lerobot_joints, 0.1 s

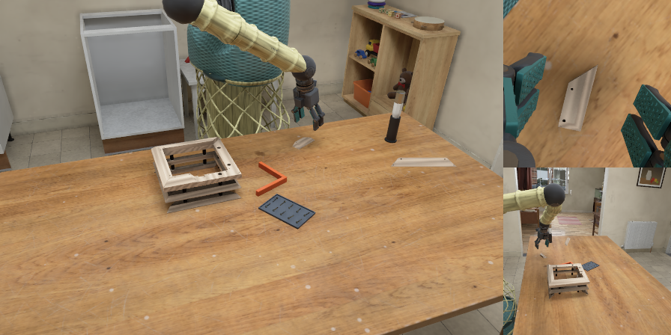R joints 109 30 53 128 -88 -44 -17, 511 12 96, -8 25 -96, 96 29 0, 81. Torso joints 650. Base. Camera 1705 -862 816, -74 39 -54, 46 89 1
{"j1.pos": 108.8, "j2.pos": 30.1, "j3.pos": 53.4, "j4.pos": 127.9, "j5.pos": -87.7, "j6.pos": -44.4, "j7.pos": -17.2, "grip.pos": 72, "t1.pos": 650.0, "forward.pos": 0.0, "left.pos": 0.0, "turn_left.pos": 0.0}

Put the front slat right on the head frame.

{"j1.pos": 108.4, "j2.pos": 32.6, "j3.pos": 52.0, "j4.pos": 127.8, "j5.pos": -87.9, "j6.pos": -44.6, "j7.pos": -21.1, "grip.pos": 72, "t1.pos": 651.4, "forward.pos": 0.0, "left.pos": 0.0, "turn_left.pos": 0.0}
